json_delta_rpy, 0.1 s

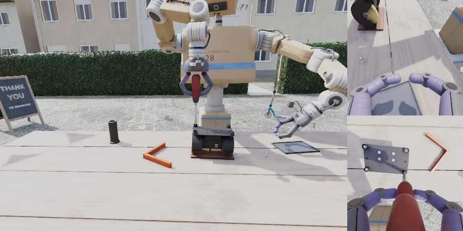R 434 -135 231, 0 -1 -100, 0 -100 1, 23, tips 0 -20 130, 0 19 130. L 390 209 55, -20 -70 -69, -98 14 14, 12, tips 0 15 130, 0 -14 130. Base. Camera 1160 -161 366, -96 -8 -28, -8 100 -2

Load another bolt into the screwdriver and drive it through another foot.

{"right": {"position": {"x": -0.6, "y": 0.0, "z": -1.1}, "grip": 0.06}}
